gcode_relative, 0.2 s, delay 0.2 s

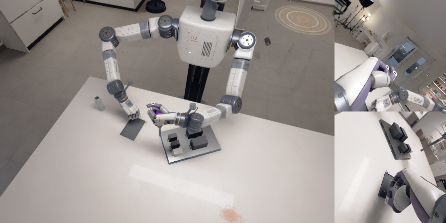R 500 -295 798, 8 -6 -99, 28 96 -4, 3, tips 17 34 106, 18 61 108, 6 43 74, -10 41 66, -22 39 60. L 585 -139 1091, -48 -87 0, -87 48 -13, 0, tips 36 -65 102, 20 -37 70, 5 -35 70, -9 -30 67, -21 -28 67. Base. Camera 1045 81 1784, -54 -16 -83, -30 95 2

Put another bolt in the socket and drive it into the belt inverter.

T1 G91 G1 X0.4 Y0.1 Z-4.0 A0.0 B0.0 C0.0 S3.0
